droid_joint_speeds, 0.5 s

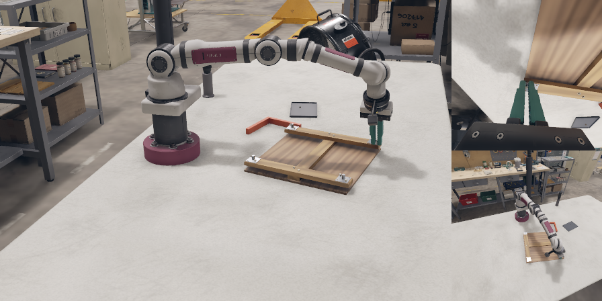R joints -5 78 29 -1 82 -109, 588 135 806, 6 37 -93, -99 13 -1, 6. Camera 624 -1317 1419, -30 86 -41, 95 31 -4

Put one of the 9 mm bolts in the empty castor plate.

[0.00, 0.00, 0.00, 0.00, 0.00, 0.00, 0.74]
